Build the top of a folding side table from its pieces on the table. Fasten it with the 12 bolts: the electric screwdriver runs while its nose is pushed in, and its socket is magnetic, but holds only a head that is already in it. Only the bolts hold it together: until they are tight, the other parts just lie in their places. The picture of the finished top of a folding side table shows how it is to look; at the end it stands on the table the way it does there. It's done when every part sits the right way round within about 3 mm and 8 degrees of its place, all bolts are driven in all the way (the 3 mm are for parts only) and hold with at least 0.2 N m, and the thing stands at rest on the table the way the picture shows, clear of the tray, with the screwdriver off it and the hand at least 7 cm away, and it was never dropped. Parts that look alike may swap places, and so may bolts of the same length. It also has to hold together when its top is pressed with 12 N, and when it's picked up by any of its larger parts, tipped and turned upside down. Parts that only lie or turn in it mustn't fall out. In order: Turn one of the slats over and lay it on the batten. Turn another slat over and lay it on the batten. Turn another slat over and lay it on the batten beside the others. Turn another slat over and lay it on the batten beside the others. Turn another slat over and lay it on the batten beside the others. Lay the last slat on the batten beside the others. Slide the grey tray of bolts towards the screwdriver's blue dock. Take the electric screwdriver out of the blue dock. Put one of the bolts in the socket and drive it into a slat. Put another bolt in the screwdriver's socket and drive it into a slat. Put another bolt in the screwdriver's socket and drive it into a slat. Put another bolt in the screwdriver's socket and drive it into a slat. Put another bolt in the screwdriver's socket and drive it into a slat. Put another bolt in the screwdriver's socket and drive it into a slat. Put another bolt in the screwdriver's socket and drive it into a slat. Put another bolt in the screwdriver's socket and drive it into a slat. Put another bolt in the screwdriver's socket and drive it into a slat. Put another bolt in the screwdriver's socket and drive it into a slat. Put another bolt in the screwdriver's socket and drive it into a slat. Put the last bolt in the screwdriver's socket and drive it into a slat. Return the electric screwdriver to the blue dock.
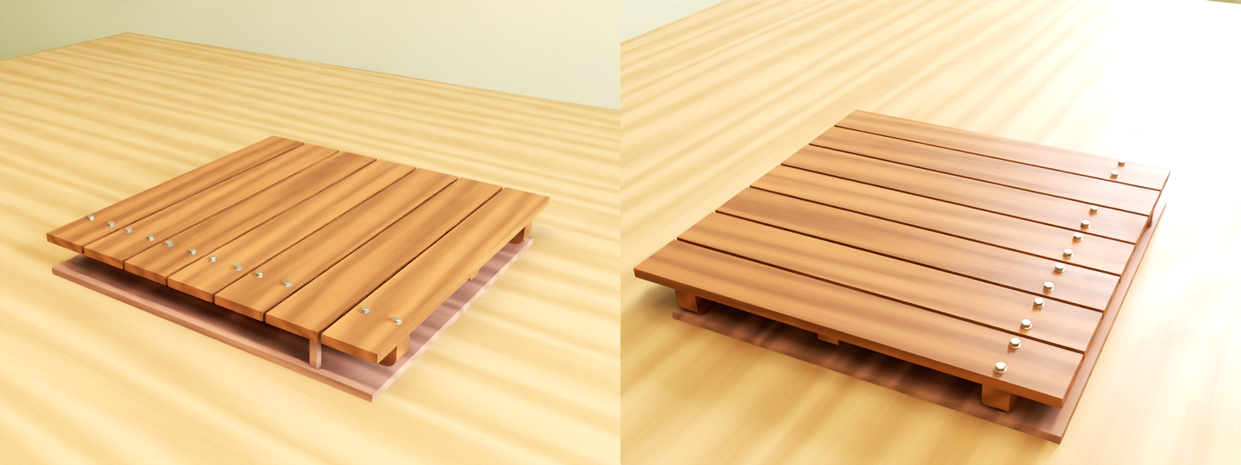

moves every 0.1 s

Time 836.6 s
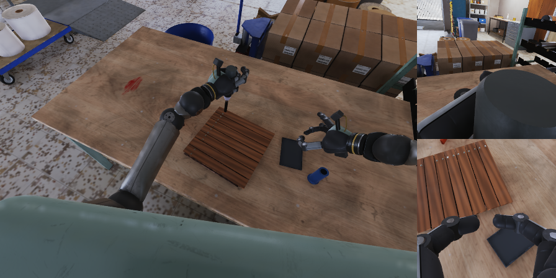C559 R583640339449565556575502566014t500483629i523603629m500515630r477603629e635595225 L531611388574499567567498426000t500501638i523532552m500517577r477534548e442637276

R511489495491499492500 L497481480t500486494i497459468m503474442r503454471
R509491496493499494500 L498485484t500486494i497459468m503474442r503454471
R506494497495499496500 L499489489t500485493i497459468m503474442r503454471
R503496498 L499493493t500485493i497459468m503474442r503454471
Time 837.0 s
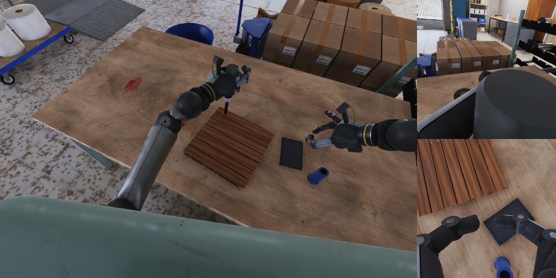C559 R587637337454575548574502567014t500483629i523603629m500515630r477603629e638588231 L530605381574499567567498426000t500500638i523532552m500517577r477534548e441638272

R501498498499500499500 L498496496t500484492i497459468m503474442r503454471
L498498498t500483492i497459468m503474442r503454471
Lt500492497i497458468m503474442r503454471
R498498499 Lt500496498i497458468m503474442r503454471
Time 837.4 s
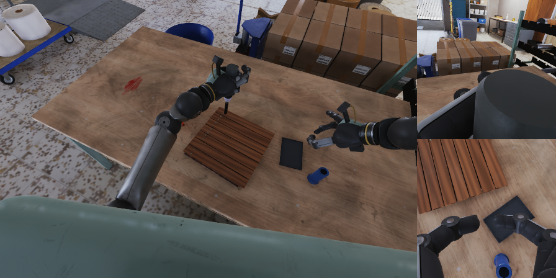C559 R588637337455576547574502567014t500483629i523603629m500515630r477603629e639588231 L530604380574499567567498426000t500500638i523532552m500517577r477534548e441638272

Lt500497499i497458468m503472444r503454471
Li497458468m503472444r503454471 B500499496
L499499499499500501500t500493498i497458468m503472444r503454471 B499495485
Lt500492497i497458468m503472444r503454471 B498490468
